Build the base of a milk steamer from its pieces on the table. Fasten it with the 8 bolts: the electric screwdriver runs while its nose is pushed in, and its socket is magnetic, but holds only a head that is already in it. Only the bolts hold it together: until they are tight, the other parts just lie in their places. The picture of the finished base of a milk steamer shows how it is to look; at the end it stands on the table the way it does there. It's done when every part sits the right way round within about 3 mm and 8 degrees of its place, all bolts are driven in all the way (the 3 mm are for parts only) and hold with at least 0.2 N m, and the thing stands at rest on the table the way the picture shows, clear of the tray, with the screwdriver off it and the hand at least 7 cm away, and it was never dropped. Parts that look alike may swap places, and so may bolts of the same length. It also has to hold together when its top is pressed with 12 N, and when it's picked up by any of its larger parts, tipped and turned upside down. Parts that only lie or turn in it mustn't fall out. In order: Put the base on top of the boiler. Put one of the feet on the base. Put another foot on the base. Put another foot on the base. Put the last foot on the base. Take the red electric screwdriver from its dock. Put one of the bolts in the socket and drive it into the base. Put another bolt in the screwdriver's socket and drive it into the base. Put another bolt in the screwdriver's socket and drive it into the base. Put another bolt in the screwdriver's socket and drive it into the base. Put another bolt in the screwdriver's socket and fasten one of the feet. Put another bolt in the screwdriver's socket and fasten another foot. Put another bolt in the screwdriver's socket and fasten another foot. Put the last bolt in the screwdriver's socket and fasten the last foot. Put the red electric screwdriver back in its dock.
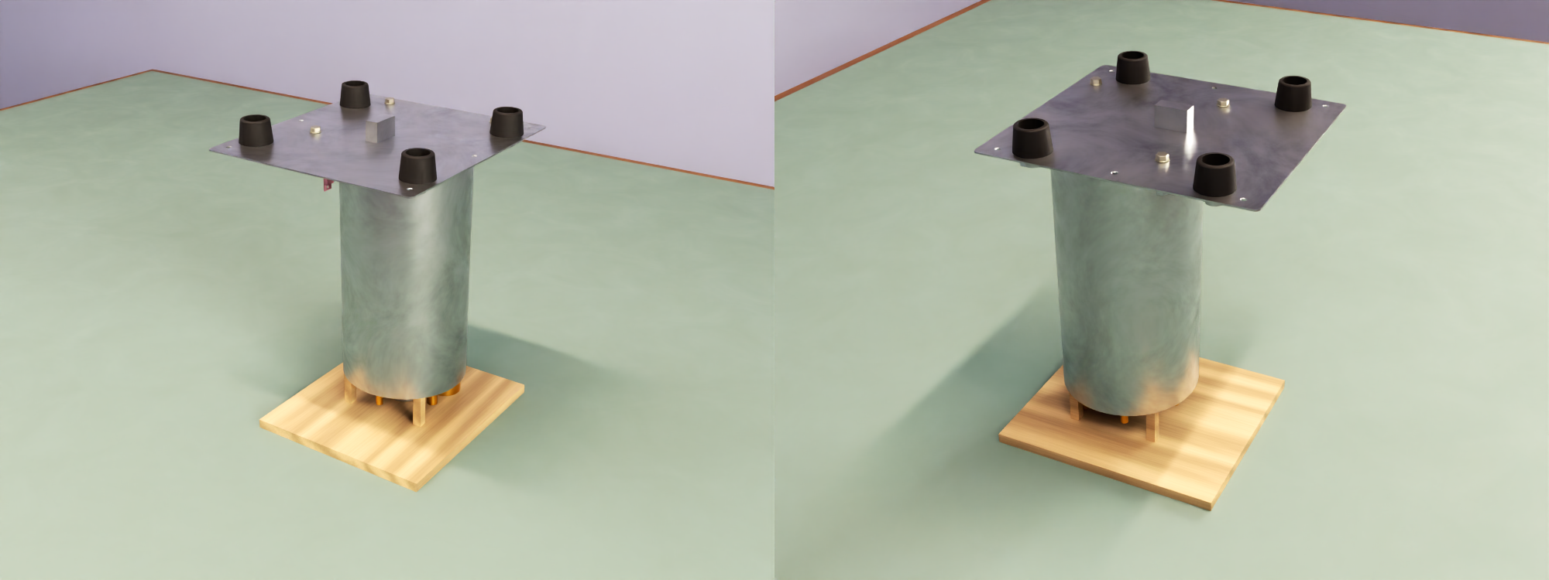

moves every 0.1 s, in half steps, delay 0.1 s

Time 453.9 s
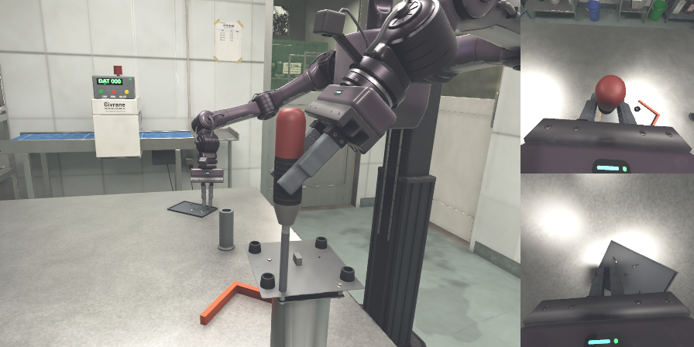C515 R460610540502597477400500492009e509527607 L510531349433573488482500598033e616483404

hold
hold
hold
hold
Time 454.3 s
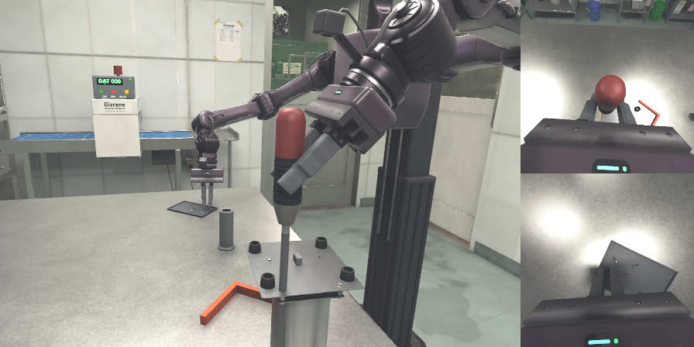C515 R460610540502597477400500492009e509527607 L510531349433573488483500598033e616483404

hold
hold
hold
hold
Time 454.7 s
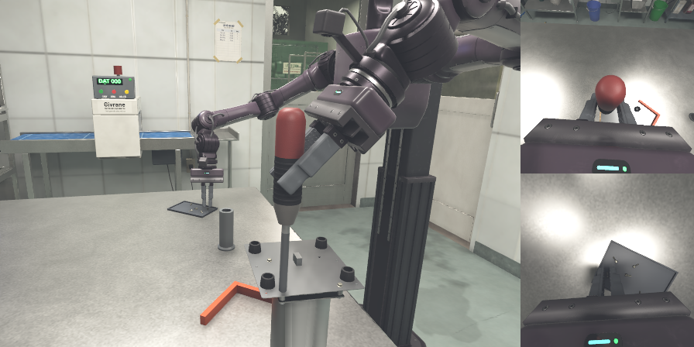C515 R460610540502597477400500492009e509527607 L510531349433573488483500599033e616483404

hold
hold
hold
hold
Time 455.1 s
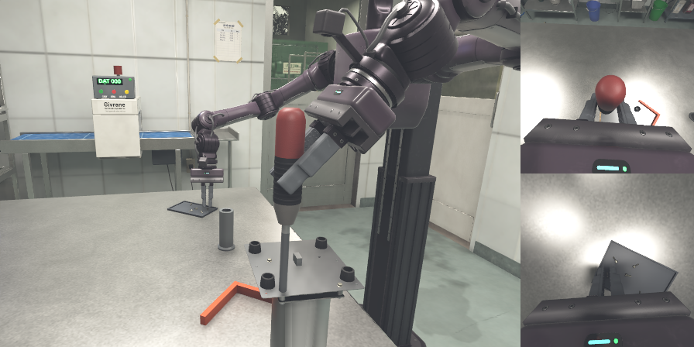C515 R460610540502597477400500492009e509527607 L510531349433573489483500599033e616483404

hold
hold
hold
hold
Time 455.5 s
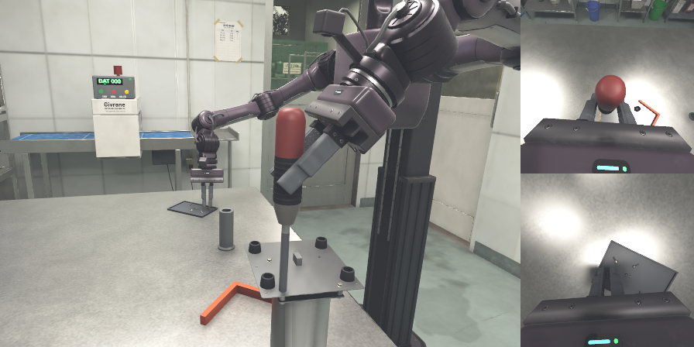C515 R460610540502597477400500492009e509527607 L510531349433573489483500599033e616483404

hold
hold
hold
hold
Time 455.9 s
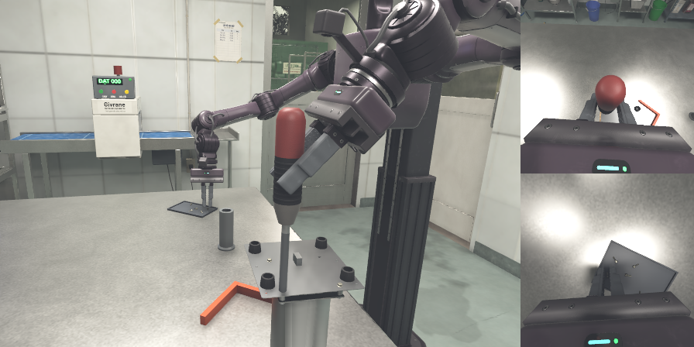C515 R460610540502597477400500492009e509527607 L510531349433573489483500599033e616483404

hold
hold
hold
hold
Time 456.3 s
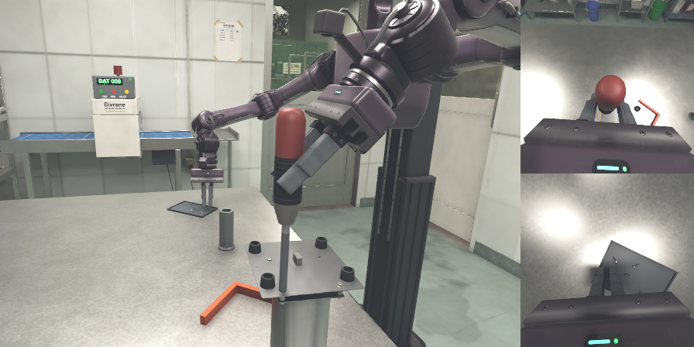C515 R460610540502597477400500492009e509527607 L510531349433573489483500599033e616483404

hold
hold
hold
hold
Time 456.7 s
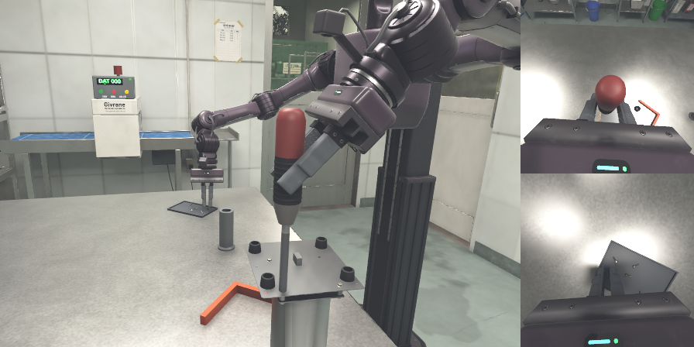C515 R460610540502597477400500492009e509527607 L510531349433573489483500599033e616483404

hold
hold
hold
hold
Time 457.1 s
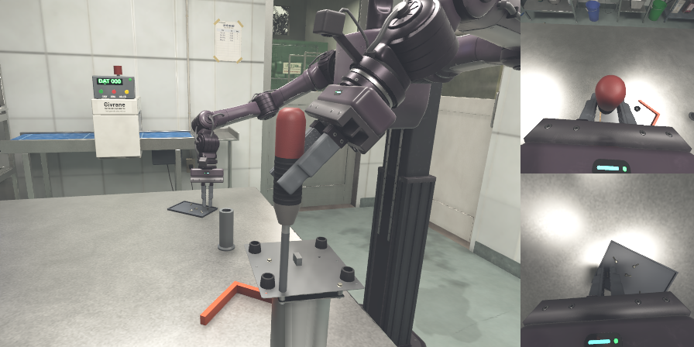C515 R460610540502597477400500492009e509527607 L510531349433573489483500599033e616483404

hold
hold
hold
hold
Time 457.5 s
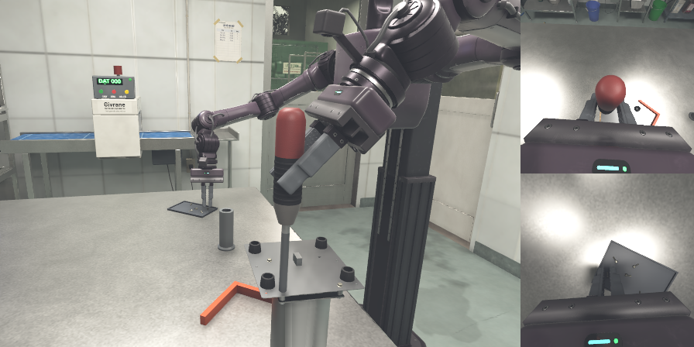C515 R460610540502597477400500492009e509527607 L510531349433573489483500599033e616483404

hold
hold
hold
hold
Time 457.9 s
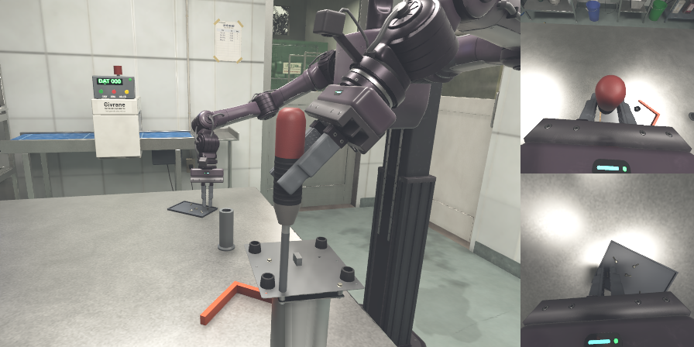C515 R460610540502597477400500492009e509527607 L510531349433573488483500598033e616483404

hold
hold
hold
hold
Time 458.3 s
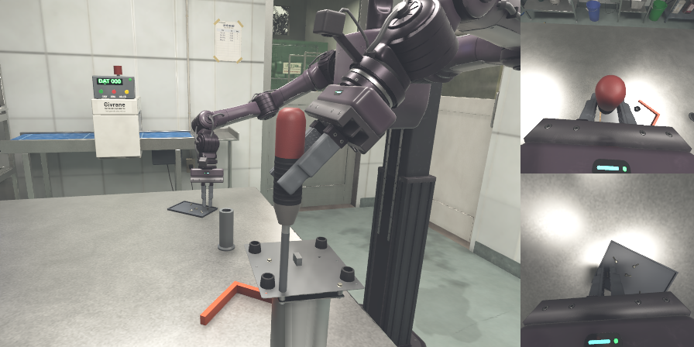C515 R460610540502597477400500492009e509527607 L510531349433573488483500598033e616483404

hold
hold
hold
hold
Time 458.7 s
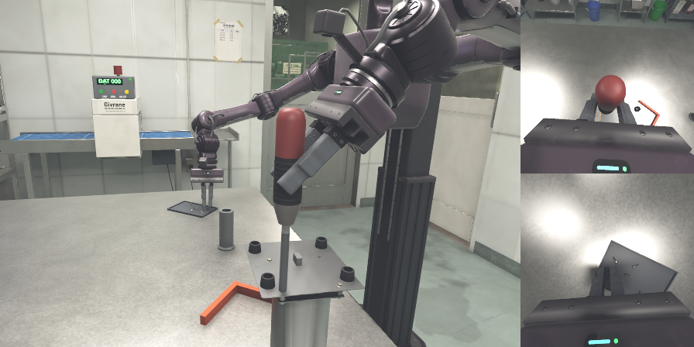C515 R460610540502597477400500492009e509527607 L510531349433573488482500598033e616483404

hold
hold
hold
hold
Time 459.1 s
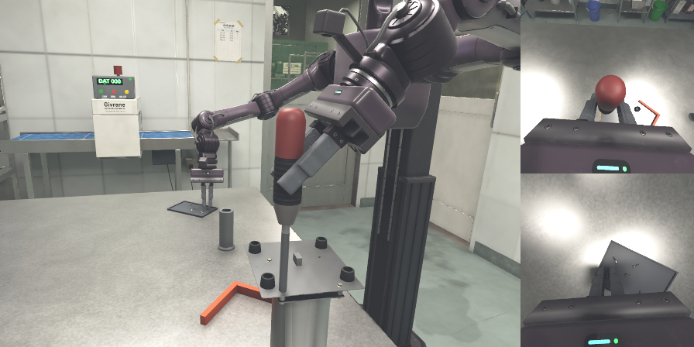C515 R460610540502597477400500492009e509527607 L510531349433573488483500598033e616483404

hold
hold
hold
hold
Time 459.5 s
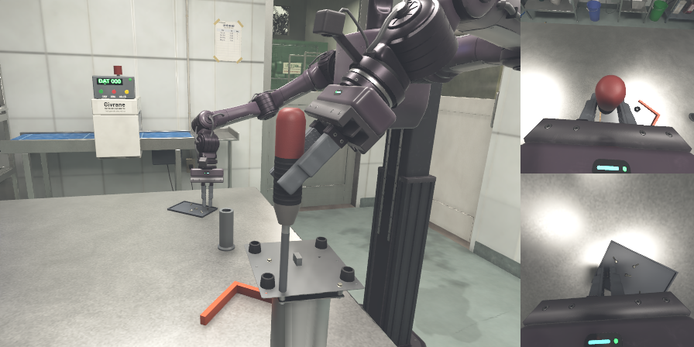C515 R460610540502597477400500492009e509527607 L510531349433573488483500598033e616483404

hold
hold
hold
hold
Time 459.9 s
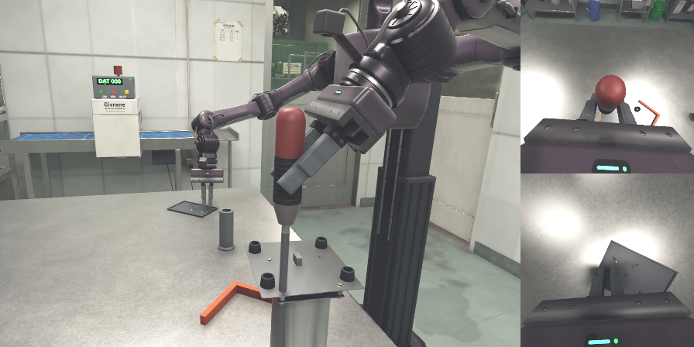C515 R460610540502597477400500492009e509527607 L510531349433573488482500598033e616483404

hold
hold
hold
hold
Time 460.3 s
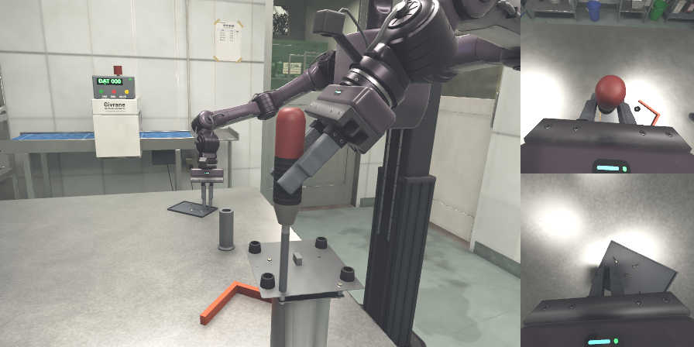C515 R460610540502597477400500492009e509527607 L510531349433573489483500599033e616483404

hold
hold
hold
hold
